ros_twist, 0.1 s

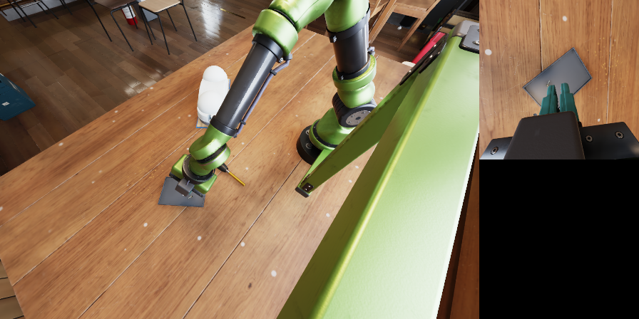R 230 442 88, 33 33 -88, 90 16 39, 9. Camera 21 451 527, 30 -36 -88, -77 -64 0

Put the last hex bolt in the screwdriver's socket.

twist: {linear: {x: -0.003, y: 0.005, z: -0.031}, angular: {x: 0.30, y: 0.60, z: -1.14}}
gripper: {position: 0.009}
